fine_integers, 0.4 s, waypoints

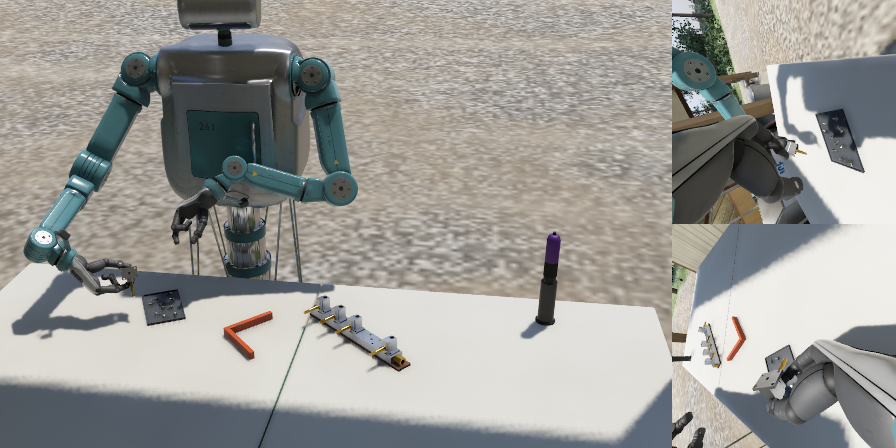R 434 -182 864, -56 82 -10, 55 28 -79, 13, tips 15 28 124, 15 67 125, 6 45 63. L 350 -52 930, 81 -1 -58, 11 98 15, 18, tips 15 -23 124, 15 -70 125, 6 -43 74. Base. Camera 2079 647 1841, -89 -16 -43, -16 99 -2
43400,-18236,86434,-13522,-9765,-480,1287,1493,2781,12387,1496,6650,12475,603,4487,6285,34981,-5189,93001,2087,21835,967,1807,1500,-2344,12405,1532,-6986,12517,628,-4314,7372,0,0,0

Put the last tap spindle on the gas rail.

41606,-13691,87873,-13127,-4959,1659,0,1624,3985,12082,1691,5563,12191,604,4490,6276,34846,-5580,93116,2295,21700,933,1827,1513,-2324,12407,1450,-6947,12510,622,-4329,7357,-1,-1,0
